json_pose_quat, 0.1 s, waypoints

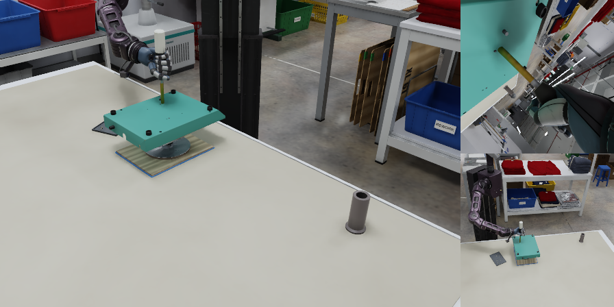R 581 -182 243, 95 31 -8, -32 93 -15, 0, tips 30 54 86, 17 31 58, 4 29 58, -7 26 55, -18 25 54. Base. Camera 1779 8 705, -86 0 -51, -1 100 1
{"arm": {"position": [0.581, -0.182, 0.243], "rotation": [0.675, -0.172, 0.716, 0.055], "gripper": 0.000, "thumb": [0.030, 0.054, 0.086], "index": [0.017, 0.031, 0.058], "middle": [0.004, 0.029, 0.058], "ring": [-0.007, 0.026, 0.055], "little": [-0.018, 0.025, 0.054]}, "base": [0.000, 0.000, 0.000]}

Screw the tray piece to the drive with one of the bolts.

{"arm": {"position": [0.581, -0.182, 0.244], "rotation": [0.675, -0.166, 0.717, 0.059], "thumb": [0.029, 0.056, 0.085], "index": [0.017, 0.039, 0.047], "middle": [0.004, 0.038, 0.048], "ring": [-0.009, 0.037, 0.044], "little": [-0.019, 0.035, 0.037]}}
